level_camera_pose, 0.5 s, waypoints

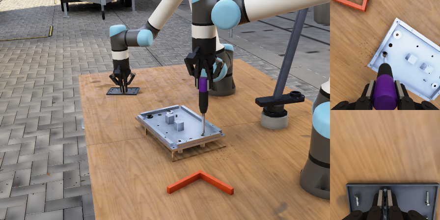R -219 604 1772, 3 100 0, -99 3 13, 5. L 112 401 1207, 0 100 0, -85 0 52, 31. Camera 1393, -1 38 93, 100 4 0
R445651693503600500401503513005 L528600552500600500415500552031

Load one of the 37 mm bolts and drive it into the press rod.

R445651693503600500401503513000 L528602552500600500415500552000
